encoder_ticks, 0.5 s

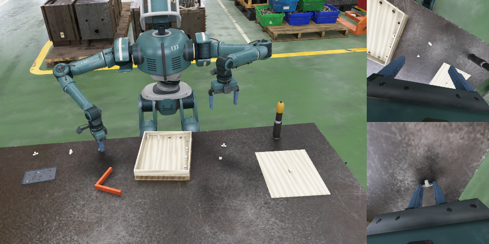R joints 58 77 -90 114 -110 65 103, 342 -361 13, 0 1 -100, -88 -48 0, 26. L joints 104 62 -94 115 -81 95 -115, 401 268 260, 0 0 -100, -21 98 0, 110. Torso joints 386. Base. Camera 1712 16 1035, -84 4 -55, 7 100 -4
2708,2922,1029,3340,795,2787,3217,26,3234,2759,978,3361,1132,3128,740,110,386,0,0,2048

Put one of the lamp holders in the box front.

2746,2961,1068,3393,839,2853,3204,22,3218,2750,985,3363,1149,3091,906,58,386,0,0,2048
